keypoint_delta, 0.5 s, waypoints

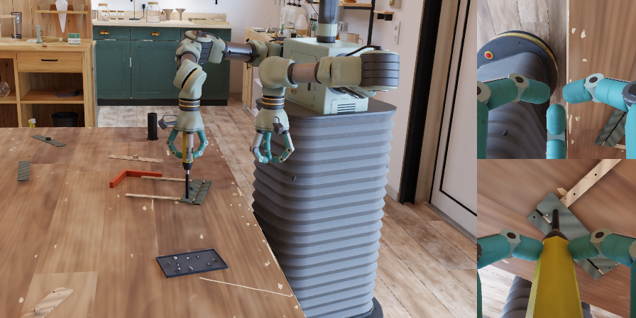R -131 510 1615, -2 100 -2, -17 1 99, 25, tips 0 -21 132, 18 9 132, -18 10 132. L 101 468 1485, 0 100 0, -79 0 -62, 14, tips 0 15 133, 13 -8 133, -13 -8 133. Base. Camera 644, 1 30 95, 100 -4 0

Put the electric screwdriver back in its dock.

R499502505499500509505500479t500510494i486493491m514493491 L500501500
